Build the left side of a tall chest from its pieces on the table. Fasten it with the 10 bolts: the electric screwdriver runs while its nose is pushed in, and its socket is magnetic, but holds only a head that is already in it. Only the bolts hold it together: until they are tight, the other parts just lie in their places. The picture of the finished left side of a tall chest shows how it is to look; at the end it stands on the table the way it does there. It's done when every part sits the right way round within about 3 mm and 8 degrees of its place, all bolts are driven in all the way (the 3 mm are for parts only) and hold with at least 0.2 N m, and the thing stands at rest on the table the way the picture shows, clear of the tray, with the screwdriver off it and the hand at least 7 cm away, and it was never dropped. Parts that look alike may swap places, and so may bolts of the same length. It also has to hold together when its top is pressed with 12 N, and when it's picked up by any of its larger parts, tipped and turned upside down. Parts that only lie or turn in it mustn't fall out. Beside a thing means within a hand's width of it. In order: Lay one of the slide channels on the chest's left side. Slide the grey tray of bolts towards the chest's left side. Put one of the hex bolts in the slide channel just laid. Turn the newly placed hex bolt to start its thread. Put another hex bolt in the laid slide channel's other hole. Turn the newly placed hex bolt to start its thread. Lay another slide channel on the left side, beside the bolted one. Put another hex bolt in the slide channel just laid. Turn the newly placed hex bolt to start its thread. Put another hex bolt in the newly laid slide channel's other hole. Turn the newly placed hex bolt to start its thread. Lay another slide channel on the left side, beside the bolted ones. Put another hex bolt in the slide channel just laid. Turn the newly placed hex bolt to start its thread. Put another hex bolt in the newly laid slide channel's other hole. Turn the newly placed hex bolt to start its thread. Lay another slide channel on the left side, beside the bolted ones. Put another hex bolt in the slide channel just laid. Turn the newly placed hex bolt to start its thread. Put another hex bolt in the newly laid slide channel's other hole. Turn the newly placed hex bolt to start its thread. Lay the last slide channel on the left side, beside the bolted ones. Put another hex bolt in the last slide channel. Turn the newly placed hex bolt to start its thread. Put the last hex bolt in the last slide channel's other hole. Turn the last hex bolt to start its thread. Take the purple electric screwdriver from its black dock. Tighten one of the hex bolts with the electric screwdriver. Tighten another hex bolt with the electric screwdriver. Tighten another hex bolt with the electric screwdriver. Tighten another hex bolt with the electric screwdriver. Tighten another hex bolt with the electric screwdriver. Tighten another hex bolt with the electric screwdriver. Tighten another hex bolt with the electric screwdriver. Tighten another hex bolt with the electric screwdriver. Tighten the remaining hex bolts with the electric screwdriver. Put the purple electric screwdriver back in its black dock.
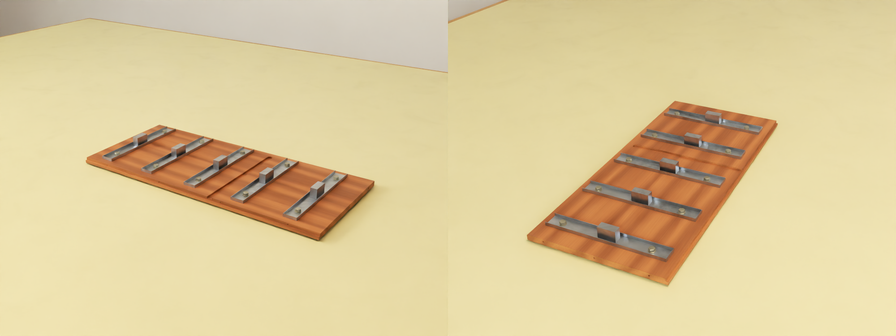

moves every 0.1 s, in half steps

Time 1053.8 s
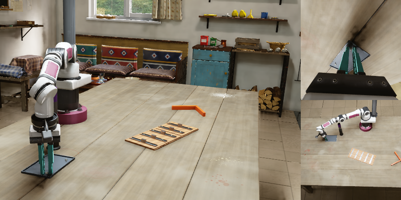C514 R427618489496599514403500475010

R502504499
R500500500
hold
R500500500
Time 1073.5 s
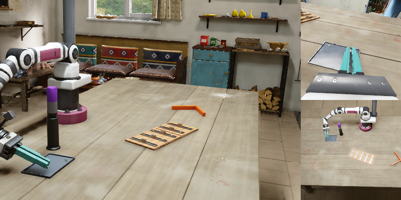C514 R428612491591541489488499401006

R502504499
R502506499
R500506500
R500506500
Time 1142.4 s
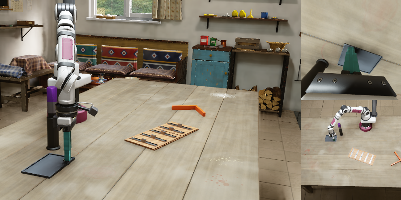C514 R437617511500600499497499400000

hold
hold
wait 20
R498498501500504500500
R498488501502516499500
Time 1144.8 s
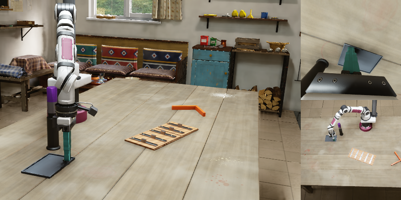C514 R437617511500600499496499400000

R497482499503532501500
R496486500505554502500
R496492500506572504500
R494496501507582505500
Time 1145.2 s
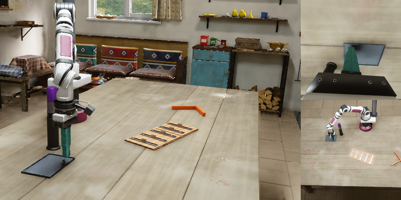C514 R436614511500600503458503409000

R493498499507584505523
R493500499507584505500
R495500498508582507500
R495500498506576508500
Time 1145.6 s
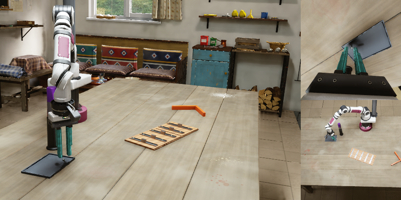C514 R435614511499600510412504452023

R494502501505566509500
R496502502504552507500
R500502500503536505500
R500502500501518502500
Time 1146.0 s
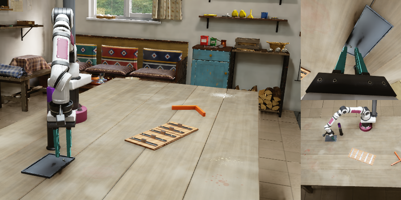C514 R435614511499599513400500491023

R500502500
hold
hold
hold
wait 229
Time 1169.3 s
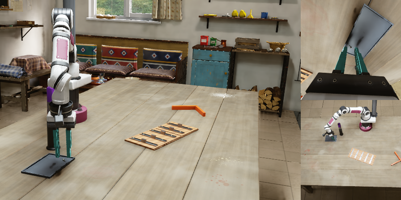C514 R435614511499599513400500493023

R509498500500490500500
R529496496500470496500
R546492493498450492500
R555490488496432488500
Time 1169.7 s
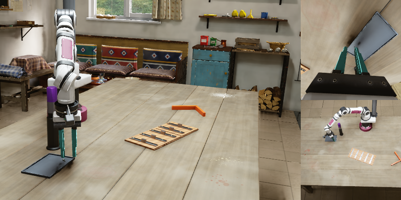C514 R440613511499599513404503472023

R554490484495420487500
R554492482494414488500
R549492477494410488500
R539490471494410488500
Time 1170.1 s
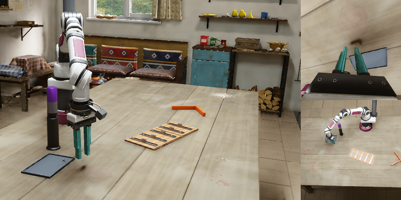C514 R451611507501600509441508420023

R523492466494410488500
R502496461492410488500
R485496461493410490500
R474498466491410491500
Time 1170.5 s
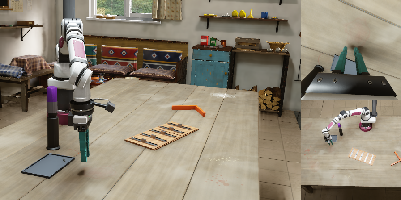C514 R453610498504600506506505400023

R467500474489410492500
R463498476490410494500
R462498479490410494500
R462502483489408496500
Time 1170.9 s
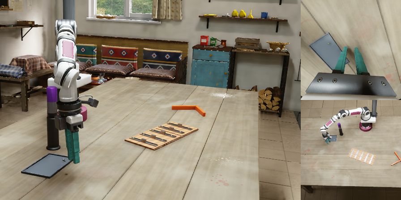C514 R445610493507600502568496427023

R458502488487408497500
R456502493487410497500
R460504505488410499500
R463506521488410499500
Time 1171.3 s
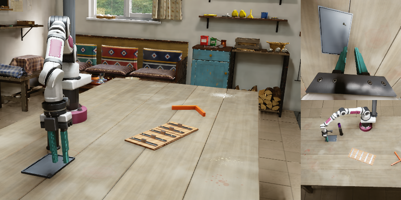C514 R436610491509600498599491488023

R471506535487410502500
R485506546487410502500
R498508553487412502500
R504508556488418504500
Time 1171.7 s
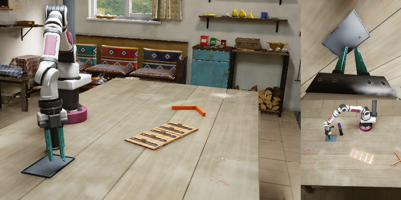C514 R432612500511599494584494554023

R507508553490430503500
R506510546492444502500
R504508534495462503500
R502504517
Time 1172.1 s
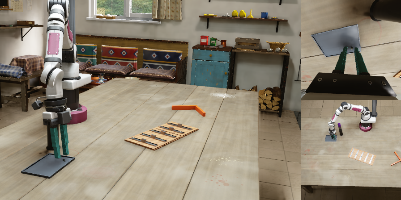C514 R433614510512599492554500584023

R500502504503496501500
hold
hold
hold
hold
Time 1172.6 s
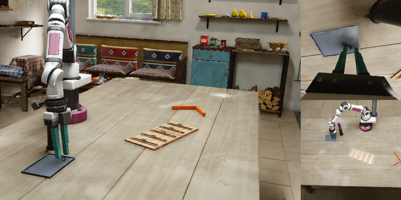C514 R434614511512599493553500585023

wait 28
R500500500500500500487
R502502499499502498500
R501504497499506498500
R499506498500508500500
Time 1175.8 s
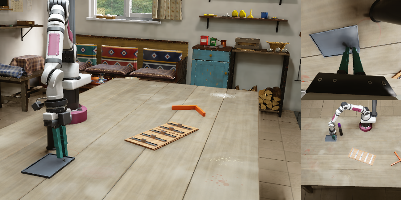C514 R434615511512599492555500584010

R499506498500506500500
R500508500500504500500
R500510500
R500508500
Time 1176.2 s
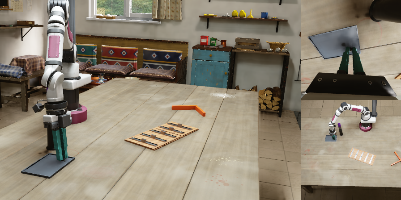C514 R434617510512599492557500582010

R500506500
R500506500
R500506500
R500504500
R500500500
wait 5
R500500500500500500490
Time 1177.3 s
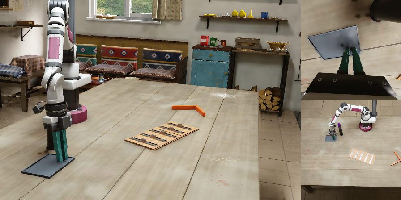C514 R434618510512599492557500582010

hold
hold
hold
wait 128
R500490500501506497500
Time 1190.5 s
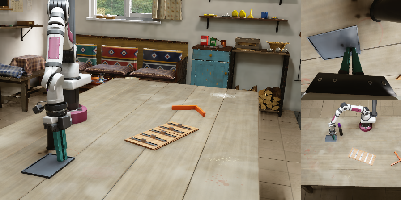C514 R434618510512599492557500582006

R499474498504518491500
R496470493512534480500
R495476485520552472500
R494482479528564466500
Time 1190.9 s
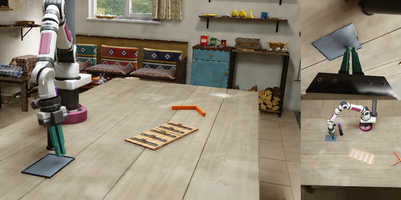C514 R433612509523597496575485564006

R495486476533570463500
R495490476538570465500
R493490477542568468500
R495492480546566468500
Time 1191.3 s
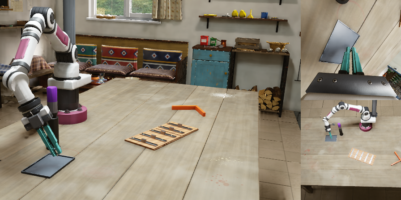C514 R431609504548588504587452510006

R498492483551564468500
R501496493556560469500
R505504509560556472500
R508508521562552473500
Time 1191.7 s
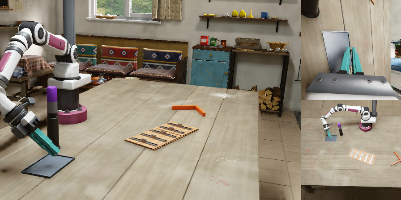C514 R431609503570571511565443450006

R509510522568548475500
R507510523569542476500
R507510523563534479500
R506510521554526482500
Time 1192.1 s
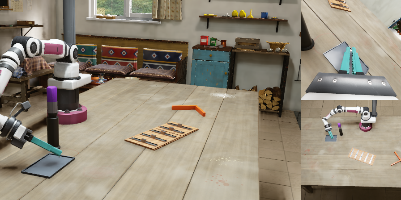C514 R433611508585550516534471410006

R506512517543520487500
R503510510528512493500
R502504504512504496500
hold
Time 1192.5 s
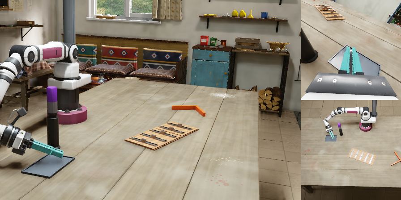C514 R434613511590540517523490403006

R500500500
hold
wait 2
R500504500
R500506500
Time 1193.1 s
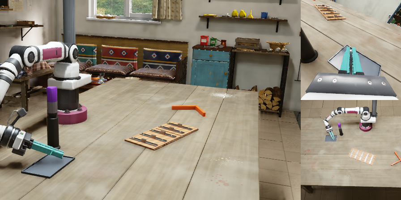C514 R434613511590540517523490403006

R498506501
R498504501
R500504500
R502504499
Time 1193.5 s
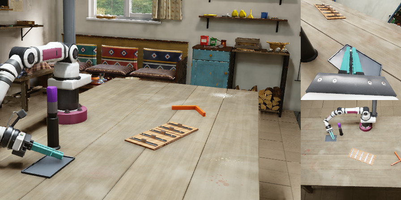C514 R434614511590540517523490403006

R502504499
R500504500
R498506501
hold
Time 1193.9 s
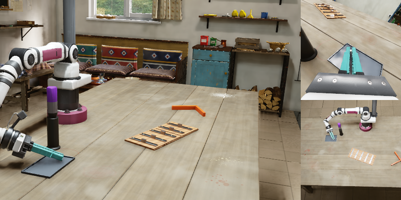C514 R434615511590540517523490403006

R500504500
R500500500
hold
hold
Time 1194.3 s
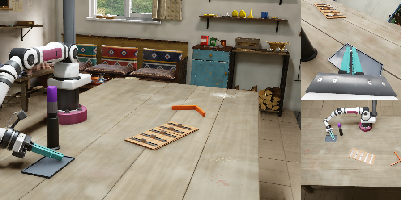C514 R434615511590540517523490403006

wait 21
R500500500500500500520
hold
hold
hold
hold
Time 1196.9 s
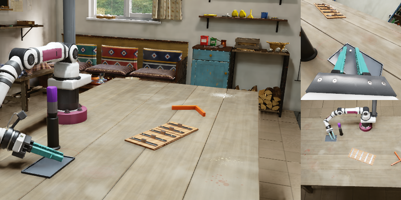C514 R434615511590540517523490403026

hold
R500500500499500503500
R500498500493492513500
R500496500485482528500
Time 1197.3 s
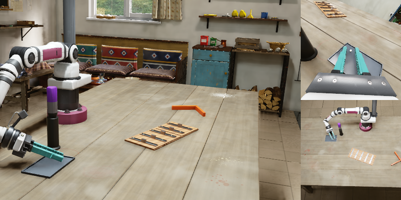C514 R434615511588544518526488404026

R500498500477470543500
R500498500470462551500
R499498498465458556500
R497500499462454557500
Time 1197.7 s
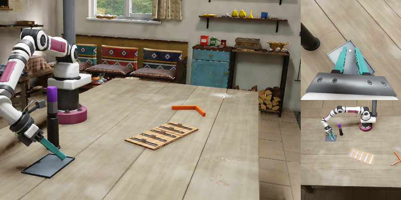C514 R433615510560576525555484418026

R497500499461450556500
R499500498462448553500
R499498498464450545500
R497498499467452537500
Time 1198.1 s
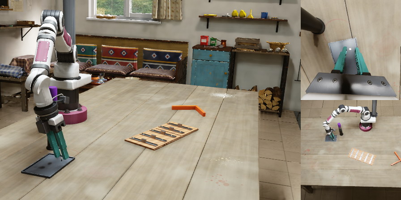C514 R433615510518597513586491449026

R497498499473460527500
R498498501480470519500
R500500500488484511500
hold
